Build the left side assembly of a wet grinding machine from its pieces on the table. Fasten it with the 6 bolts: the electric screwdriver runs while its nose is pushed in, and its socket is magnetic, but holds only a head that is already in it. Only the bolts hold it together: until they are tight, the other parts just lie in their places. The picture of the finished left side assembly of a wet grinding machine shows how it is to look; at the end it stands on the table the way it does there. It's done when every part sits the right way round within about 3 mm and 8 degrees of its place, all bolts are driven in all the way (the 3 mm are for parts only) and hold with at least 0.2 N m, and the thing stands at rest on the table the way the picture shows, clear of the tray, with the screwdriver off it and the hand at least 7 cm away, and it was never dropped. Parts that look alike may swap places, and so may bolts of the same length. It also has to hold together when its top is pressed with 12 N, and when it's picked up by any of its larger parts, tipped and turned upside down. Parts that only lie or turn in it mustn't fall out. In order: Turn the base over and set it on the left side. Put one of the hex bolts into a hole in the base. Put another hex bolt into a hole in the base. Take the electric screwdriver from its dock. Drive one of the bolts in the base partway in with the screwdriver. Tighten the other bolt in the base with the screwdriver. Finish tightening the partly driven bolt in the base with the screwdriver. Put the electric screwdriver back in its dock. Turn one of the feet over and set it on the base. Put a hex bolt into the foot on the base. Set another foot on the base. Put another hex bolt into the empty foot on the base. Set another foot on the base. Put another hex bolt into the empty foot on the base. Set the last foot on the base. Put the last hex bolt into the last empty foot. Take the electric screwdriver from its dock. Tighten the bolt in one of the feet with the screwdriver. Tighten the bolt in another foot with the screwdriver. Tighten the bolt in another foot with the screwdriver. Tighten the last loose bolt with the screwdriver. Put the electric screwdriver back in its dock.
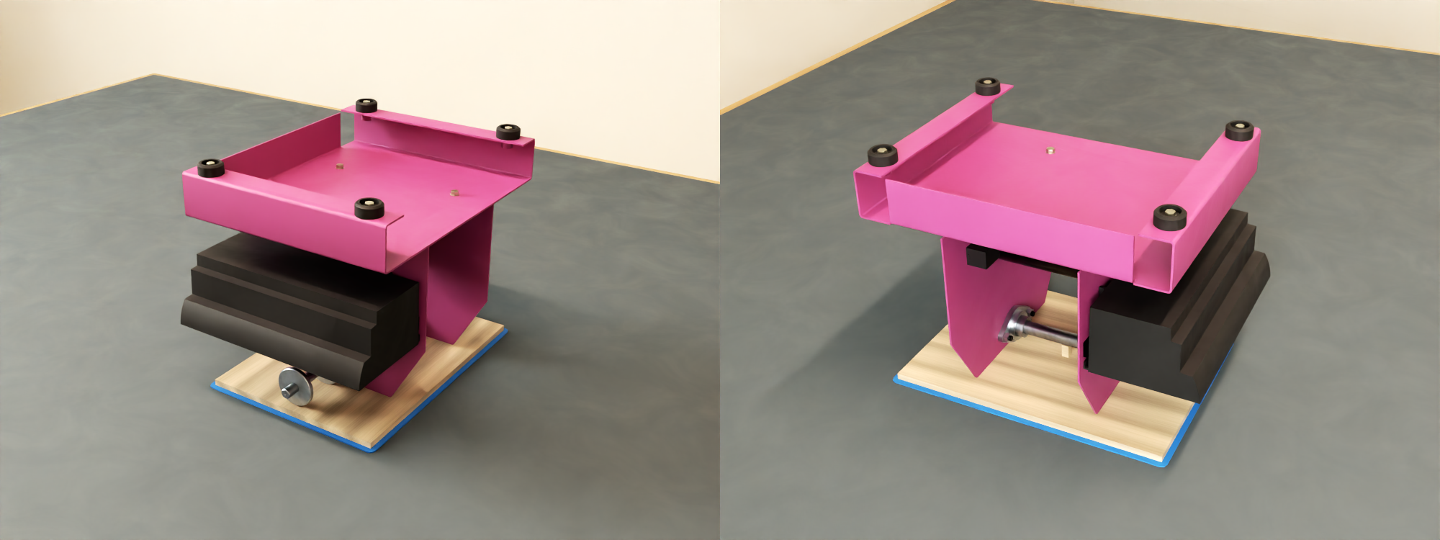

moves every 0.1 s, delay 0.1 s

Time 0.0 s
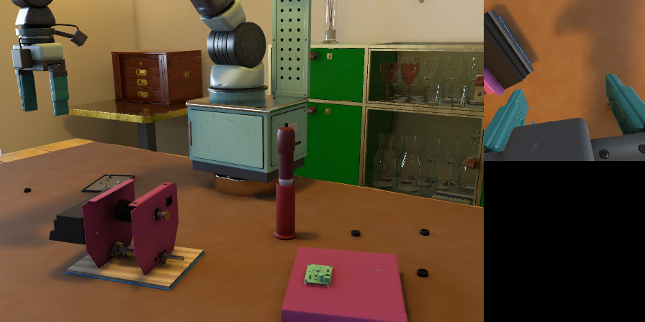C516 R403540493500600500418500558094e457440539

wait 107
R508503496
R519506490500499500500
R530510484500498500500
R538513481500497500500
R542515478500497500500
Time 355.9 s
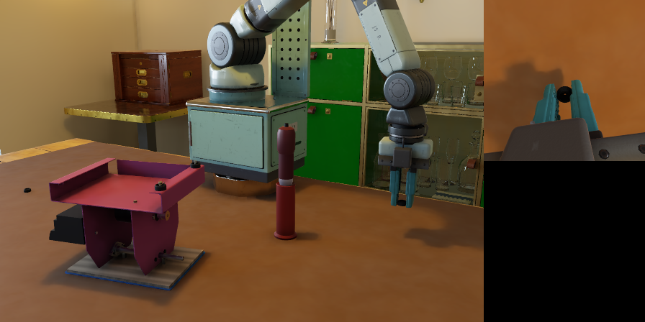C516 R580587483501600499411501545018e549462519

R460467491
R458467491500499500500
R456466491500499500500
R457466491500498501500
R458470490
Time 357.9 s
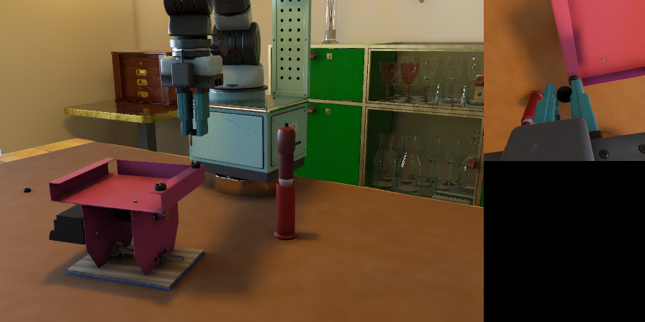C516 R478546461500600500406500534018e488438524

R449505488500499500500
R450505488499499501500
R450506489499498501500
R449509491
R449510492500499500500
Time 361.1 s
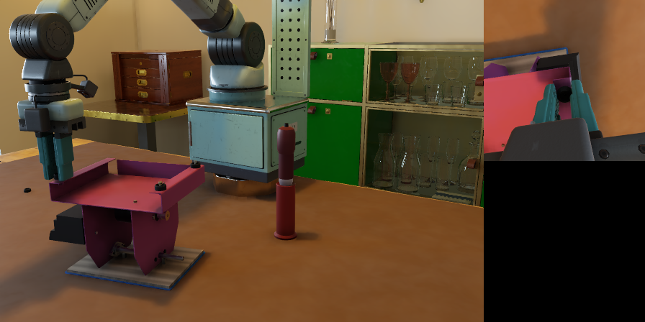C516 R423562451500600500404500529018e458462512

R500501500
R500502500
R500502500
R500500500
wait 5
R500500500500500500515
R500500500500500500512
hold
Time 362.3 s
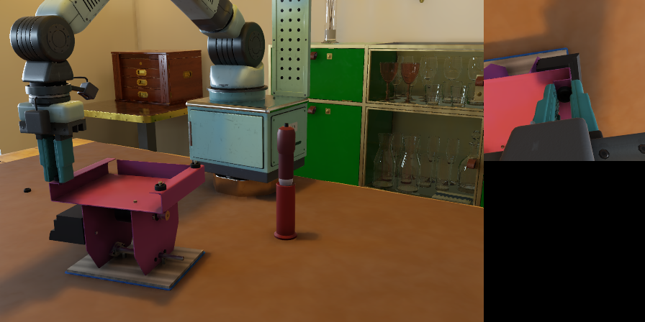C516 R423563451500600500404500529021e458463512

hold
hold
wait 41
R500494502501501500500
R501483506501503499500
R500481518502507497500
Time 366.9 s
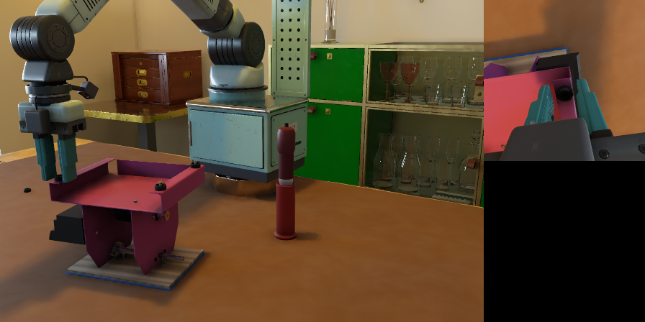C516 R423562452500600501405500530030e458462512

R497489537504511495500
R495497549505515494500
R495499552506517493500
R495500552506518492500
R495500553506518491500
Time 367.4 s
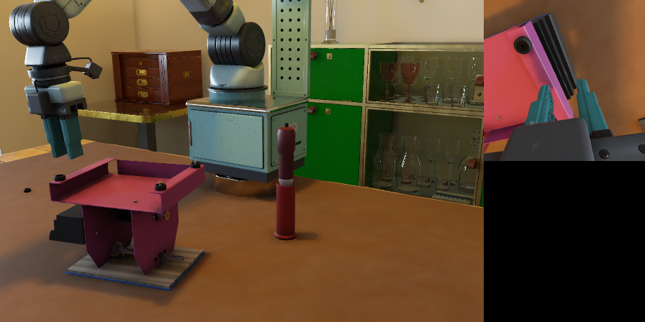C516 R421557468508600506412504548030e456453521

R495501554506519490500
R494502552505520490500
R494505551505521490500
R495506548505520490500
R495507548505520489500
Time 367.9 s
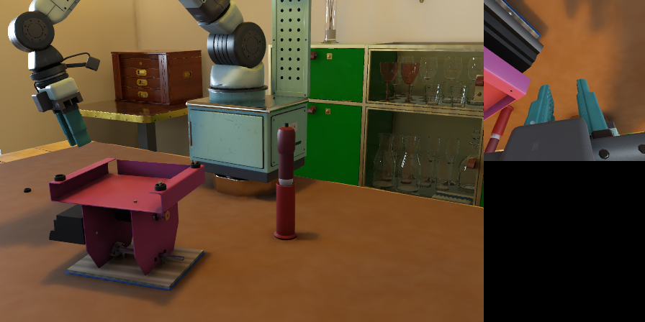C516 R418558500530595509440512579030e449449533

R494509549504521489500
R494511551504522488500
R497511548503521488500
R497512549503521488500
R496513549502521488500
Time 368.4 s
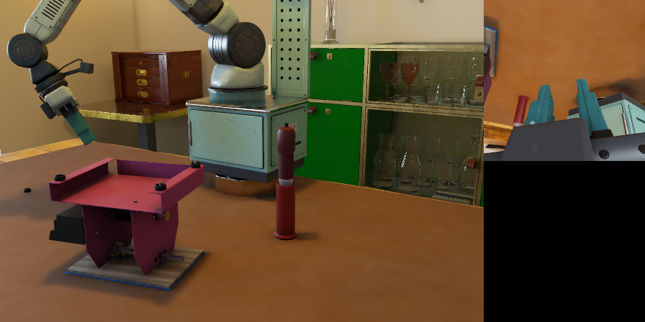C516 R415563526551586499478514597030e437452545

R496513547501520488500
R495513546501520488500
R494514545501520488500
R494516544500520488500
R493519545499519488500
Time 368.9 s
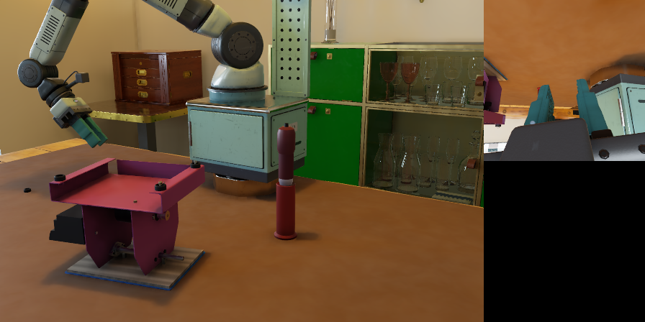C516 R412570552565572478520511597030e423463561

R492520544498518489500
R492522543498518490500
R494524541498518490500
R495526539497517490500
R494527538497515491500
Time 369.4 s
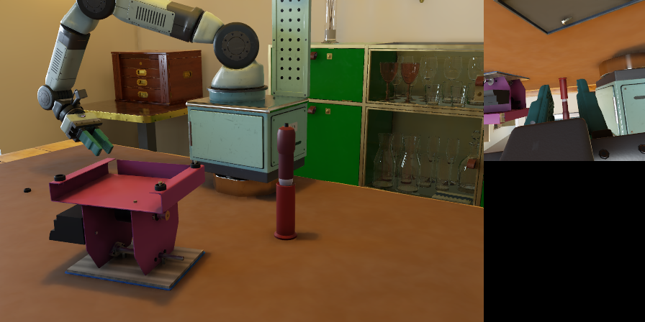C516 R408582576567557452555506583030e412482583

R493527536497513492500
R493525533497512493500
R495521523498509495500
R498518511499505498500
R500514502500502499500
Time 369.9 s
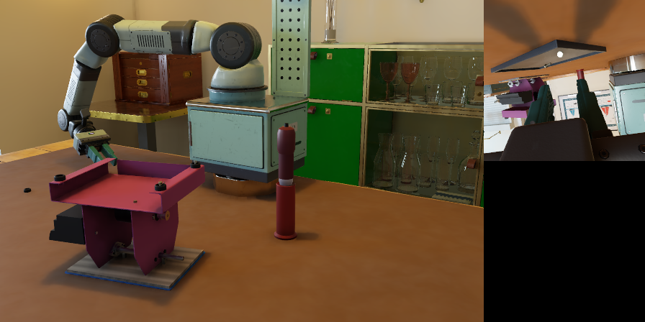C516 R405594593561545435573501569030e410506603

R500507499
hold
hold
hold
hold
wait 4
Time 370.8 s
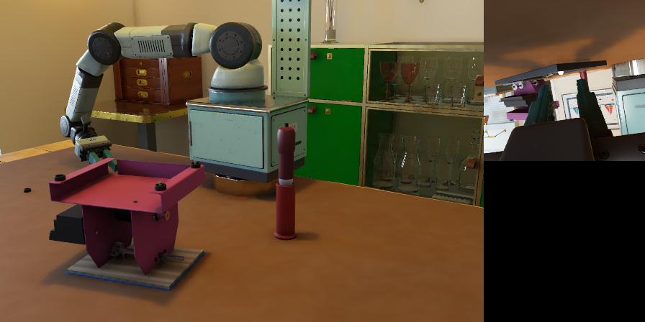C516 R404599595560544433574500567030e411510604

hold
hold
hold
hold
R500501500500500500482
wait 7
R500501499
R500502499
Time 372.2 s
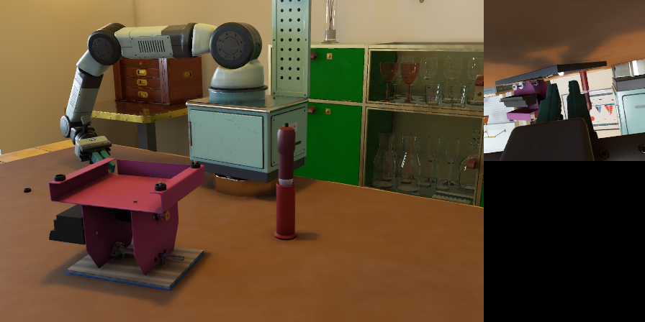C516 R404599595560544433574500567012e411510604

R500503500
R500504500
R500505500
R500505500
R500504500
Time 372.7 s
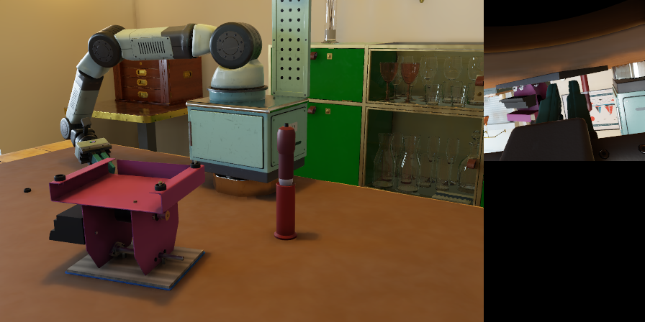C516 R404601594560544433574500567012e411512604

R500503500
R501503499
hold
R500502500
R500500500
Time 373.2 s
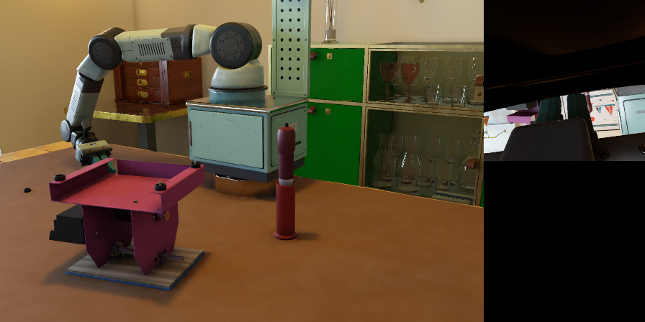C516 R404603594560544433574500567012e411513604

hold
hold
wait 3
R500500500500500500488
hold
hold
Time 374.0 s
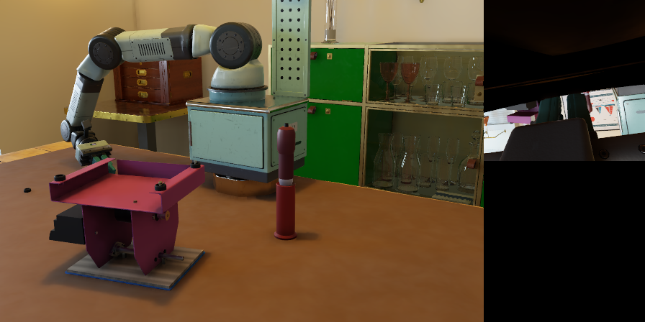C516 R405603594560544433574500567012e411513604

hold
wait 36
R500495499
R501483497501498501500
R503476488503495503500
R506478473505491505500
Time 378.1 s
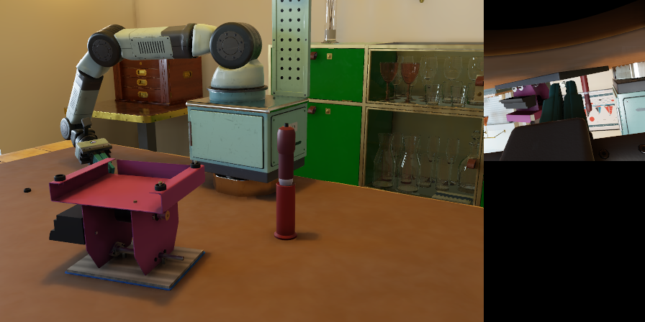C516 R405599594560545434574500567006e410509603

R507482461506488506500
R507486456506486507500
R507487455506486508500
R507486454506485509500
R505485455506484510500
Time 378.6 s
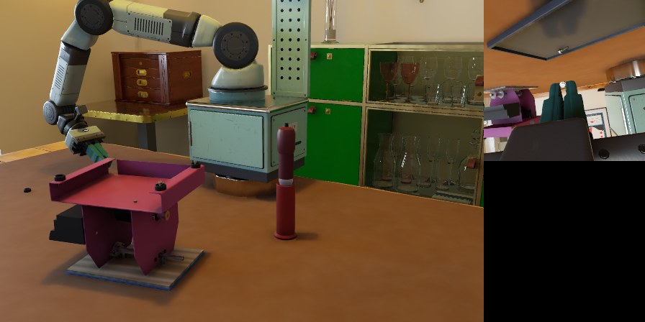C516 R409590574566559453557500582006e410488581

R504484455506483510500
R504485457505484511500
R506486454504483512500
R507486454504483512500
R506485453503482512500
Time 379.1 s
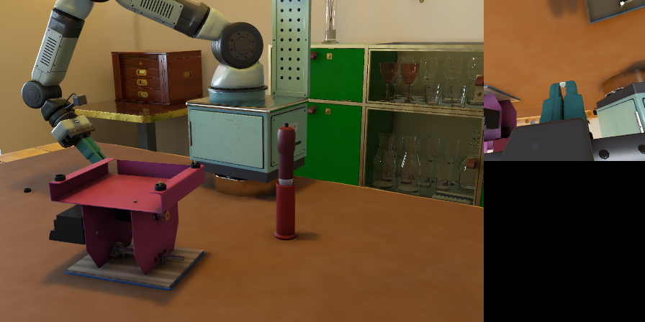C516 R412582549563575480529501596006e420470556

R504485455502482513500
R503486456501482513500
R503486455500482513500
R504486452499482513500
R503485453498483513500
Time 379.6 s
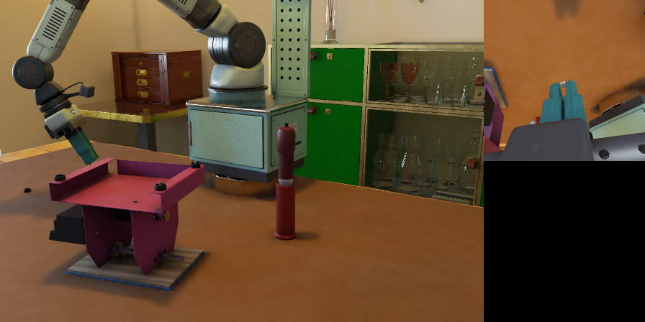C516 R414574523545589502494500600006e437458537

R502481451497482513500
R502479450497482513500
R503482451496483512500
R505483451495483512500
R504483451494483511500
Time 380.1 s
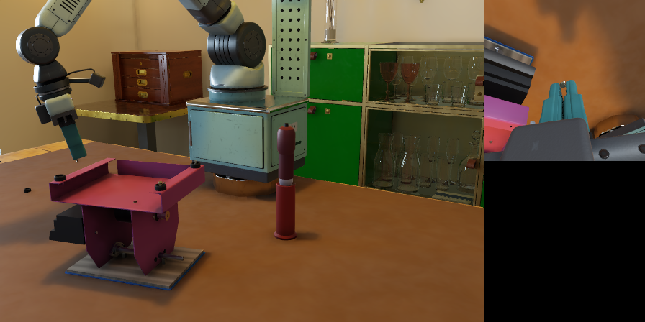C516 R416565499522597508465500594006e452451527

R503483450494484511500
R503484451494485510500
R504485451493485509500
R505486450493485508500
R506487453493487507500
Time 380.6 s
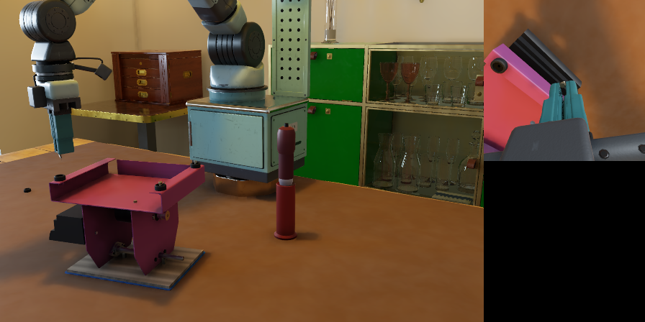C516 R419555470499600499435500576006e462450521

R505490457494488506500
R503498467495491505500
R501509483497495503500
R500513496498498501500
R500509500
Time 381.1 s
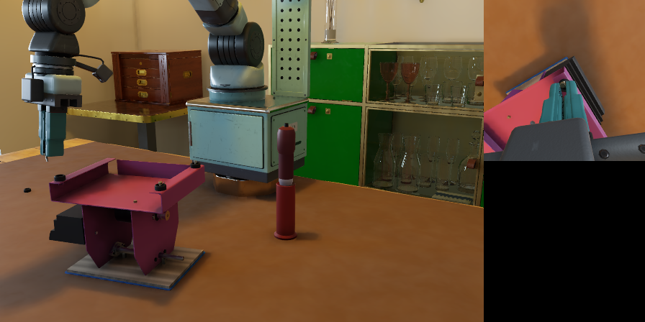C516 R421552450491599489422500563006e465453515

hold
R500501501
hold
hold
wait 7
R501501501
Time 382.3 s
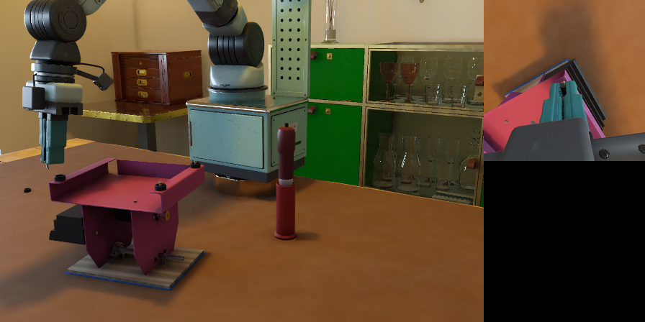C516 R421555450490599488422500562006e465454515

R502502502
R503502502
R503502502
R502503502
R502503502
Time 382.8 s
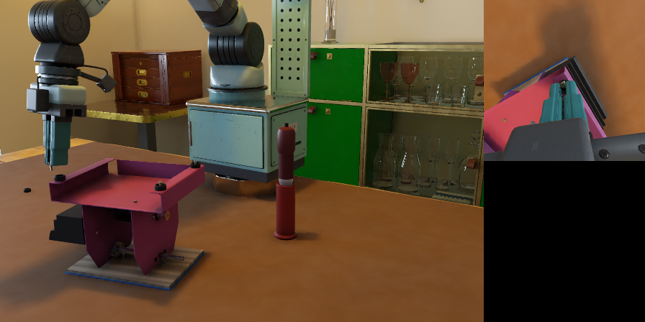C516 R422556451490599488422500562006e465454515

R502503503
R503503503
R503504503
R502504503
R502503502
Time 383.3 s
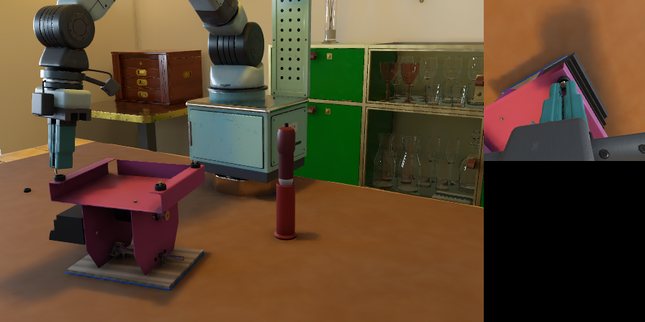C516 R423558453490599488422500562006e466453515

R502503502
R501503501
R500503501
hold
R500502500
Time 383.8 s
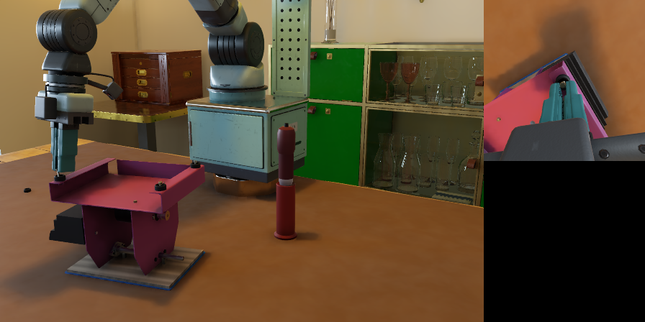C516 R424560454490599488422500562006e466453515

R501502500
R500500500
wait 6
R500501499
hold
hold
hold
R500501498
hold
R501501499
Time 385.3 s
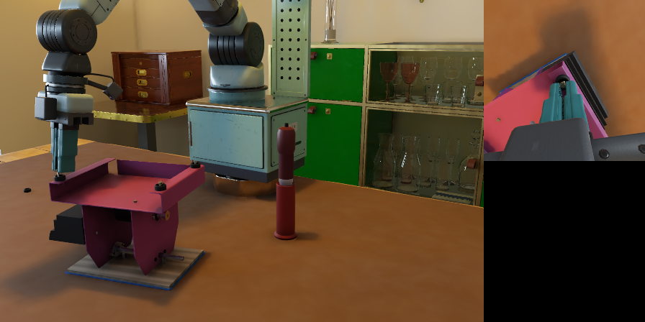C516 R424560453490599488422500562006e466453515

hold
hold
R502501500
R502501501
R500501501
hold
